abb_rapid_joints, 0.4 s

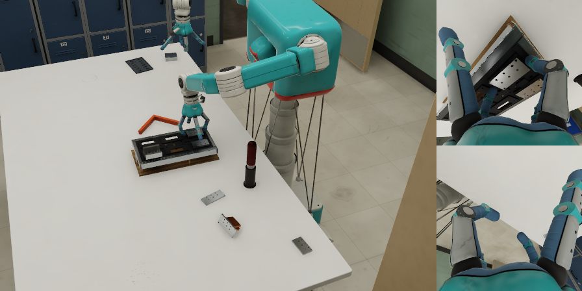R joints 81 76 -74 124 -83 84 -25, 380 -280 253, 0 0 -100, -1 -100 0, 44, tips 0 -29 111, 96 0 109, 0 29 111, -93 0 111. L joints 83 24 -96 85 -95 78 -100, 435 96 72, -2 22 -98, -100 -3 1, 71, tips 0 42 123, 92 0 112, 0 -42 123, -92 0 112. Torso joints 469. Base. Camera 818 1650 1233, -24 -76 -61, -96 29 1
T_ROB_R: MoveAbsJ [81.2,76.4,-73.9,123.6,-82.6,83.6,-25.3], vmax, fine, tool0;
T_ROB_R: g_MoveTo 43.9;
T_ROB_R: Set_thumb [0.0,-28.6,111.4];
T_ROB_R: Set_index [96.2,0.0,108.6];
T_ROB_R: Set_middle [0.0,28.7,111.5];
T_ROB_R: Set_ring [-93.2,0.0,111.2];
T_ROB_L: MoveAbsJ [82.9,24.3,-95.9,84.6,-95.3,78.3,-100.5], vmax, fine, tool0;
T_ROB_L: g_MoveTo 71.2;
T_ROB_L: Set_thumb [0.0,42.4,123.2];
T_ROB_L: Set_index [91.8,0.0,112.4];
T_ROB_L: Set_middle [0.0,-42.2,122.8];
T_ROB_L: Set_ring [-91.8,0.0,112.4];
Set_torso [469.2];
Set_base [0.0,0.0,0.0];

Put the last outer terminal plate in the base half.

T_ROB_R: g_MoveTo 43.8;
T_ROB_R: Set_thumb [0.0,-28.4,111.0];
T_ROB_R: Set_index [95.7,0.0,108.8];
T_ROB_R: Set_middle [0.0,28.6,111.6];
T_ROB_R: Set_ring [-96.5,0.0,108.1];
T_ROB_L: MoveAbsJ [85.3,26.0,-94.3,87.2,-93.2,80.3,-99.5], vmax, fine, tool0;
T_ROB_L: Set_thumb [0.0,42.9,123.2];
T_ROB_L: Set_index [95.4,0.0,108.9];
T_ROB_L: Set_middle [0.0,-42.5,122.8];
T_ROB_L: Set_ring [-95.4,0.0,108.9];
